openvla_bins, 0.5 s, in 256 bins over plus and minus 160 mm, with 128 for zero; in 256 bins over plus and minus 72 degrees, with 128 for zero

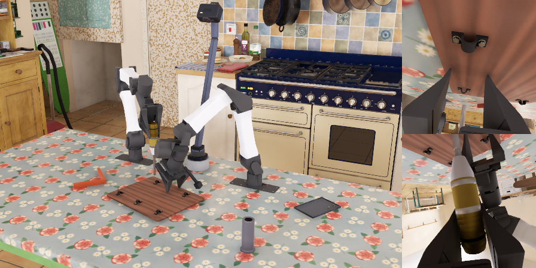R -187 6 1937, 34 74 -58, 92 -13 37, 36. L -108 212 1932, -32 68 66, -76 23 -61, 55. Camera 1600, -1 -95 -32

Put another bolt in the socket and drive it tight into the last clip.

136 110 107 125 128 124 87 132 102 109 126 126 127 142
